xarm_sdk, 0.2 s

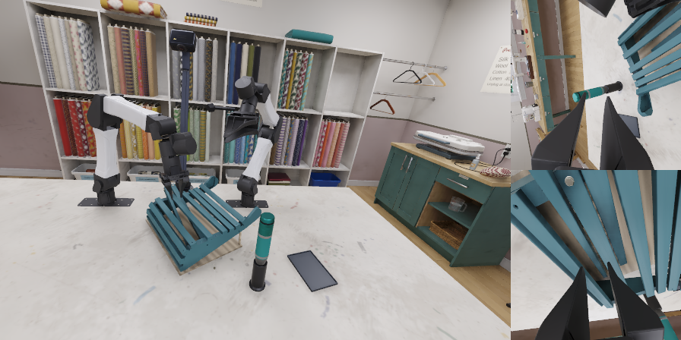R 231 9 133, 27 20 -94, -35 93 10, 28. L 229 176 358, 76 -24 -60, -56 23 -80, 24. Camera 990 135 556, -91 18 -37, 15 98 11
right.set_servo_cartesian([231.5, 9.2, 133.2, 174.0, 18.5, -161.6])
right.set_gripper_position(314)
left.set_servo_cartesian([229.1, 176.3, 358.5, -127.3, 2.4, -109.4])
left.set_gripper_position(269)

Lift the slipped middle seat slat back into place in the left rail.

right.set_servo_cartesian([220.7, 16.8, 131.5, 175.6, 20.1, -154.6])
left.set_servo_cartesian([229.0, 176.2, 358.4, -127.3, 2.4, -109.4])
